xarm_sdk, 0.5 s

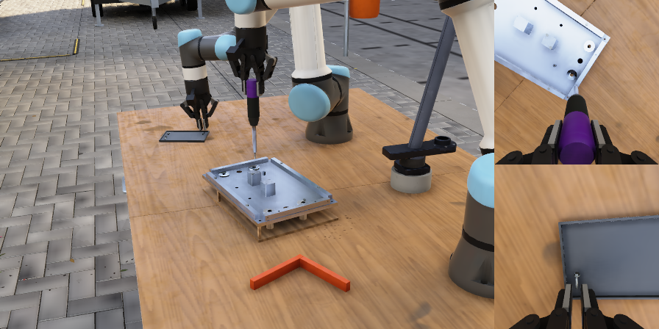R 440 -576 802, -8 3 -100, 91 -40 -8, 9. L 367 -162 1020, -1 -2 -100, 70 -71 0, 31. Camera 708 1235 1393, -21 -90 -38, -97 24 -4
right.set_servo_cartesian([440.4, -575.6, 802.3, -175.2, 0.1, 66.1])
right.set_gripper_position(91)
left.set_servo_cartesian([367.2, -161.7, 1019.6, 179.7, 1.2, 44.7])
left.set_gripper_position(310)

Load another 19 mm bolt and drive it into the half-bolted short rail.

right.set_servo_cartesian([440.7, -574.9, 792.1, -175.2, 0.1, 65.6])
right.set_gripper_position(89)
left.set_servo_cartesian([367.2, -161.9, 1011.4, 179.7, 1.2, 44.7])
left.set_gripper_position(0)
